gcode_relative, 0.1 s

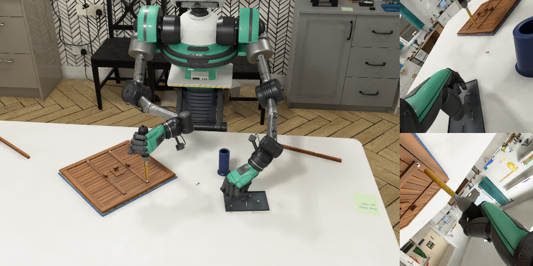R 605 -202 177, -2 -100 -4, 99 -1 -16, 0, tips 36 65 102, 20 37 69, 6 35 70, -9 30 67, -21 28 66. L 645 175 13, 2 -5 -100, -40 91 -5, 5, tips 18 -32 107, 18 -62 108, 6 -43 74, -10 -40 66, -22 -39 60. Base. Camera 1854 163 1027, -84 -8 -53, -9 100 0

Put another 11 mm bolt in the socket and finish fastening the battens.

T1 M100 (index) 1.1 0.0 0.0
T2 G91 G1 X-0.3 Y-0.1 Z-3.1 A-0.1 B0.1 C-0.3 S5.1
